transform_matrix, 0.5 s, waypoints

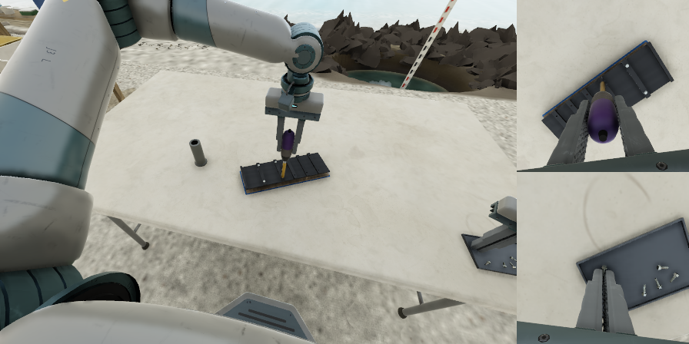R 468 -535 775, 0 0 -100, -49 -87 0, 3. L 561 39 934, 2 0 -100, -1 100 0, 33. Base. Head 14 50. Camera 129 16 1332, 62 16 -77, 24 -97 0
right matrix: 0.873 -0.488 -0.004 0.468 -0.488 -0.873 0.001 -0.535 -0.004 0.001 -1.000 0.775; gripper: 0.003
left matrix: -1.000 -0.014 0.016 0.561 -0.014 1.000 0.003 0.039 -0.016 0.003 -1.000 0.934; gripper: 0.033
base: 0.000 0.000 0.000
head: 0.245 0.873

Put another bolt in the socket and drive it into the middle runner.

right matrix: 0.873 -0.488 -0.006 0.468 -0.488 -0.873 0.001 -0.535 -0.006 0.002 -1.000 0.775; gripper: 0.000
left matrix: -1.000 -0.014 0.011 0.564 -0.014 1.000 0.004 0.038 -0.011 0.003 -1.000 0.933; gripper: 0.000
head: 0.242 0.874
